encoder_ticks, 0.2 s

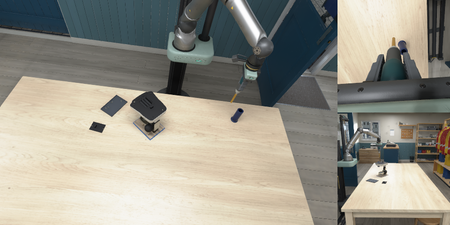R joints -17 29 18 86 -9 66 -45, 523 281 1105, 1 1 -100, -99 13 0, 34. Torso joints 572. Base. Camera 1215 -108 1788, -57 4 -82, -6 99 9
1851,2378,2255,3024,1944,2802,1532,34,572,0,0,2048

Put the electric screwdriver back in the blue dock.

1794,2411,2254,3006,1933,2789,1607,24,572,0,0,2048
